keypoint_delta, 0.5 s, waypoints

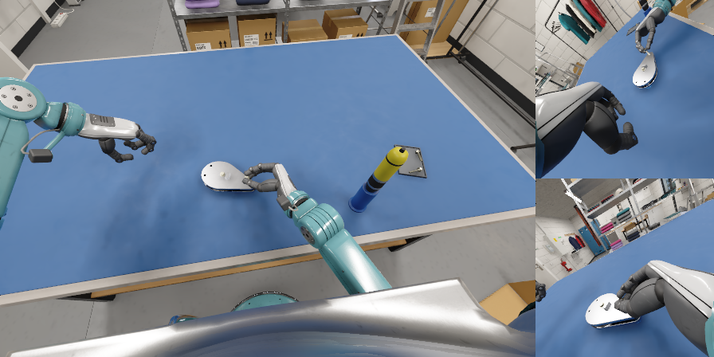R -50 469 294, -90 36 23, 26 3 96, 5, tips 15 38 124, 21 57 125, 4 58 125. L -325 432 335, 0 100 0, -88 0 -48, 9, tips 17 -30 107, 18 -64 108, 7 -44 74. Base. Head -8 58. Camera 1295, 0 85 53, 100 0 0

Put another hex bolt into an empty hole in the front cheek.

R511520497491467506488467497t500503500i500499500m500499499 L500500500504500502496500498t500500499i500500500m500500499 B500500500
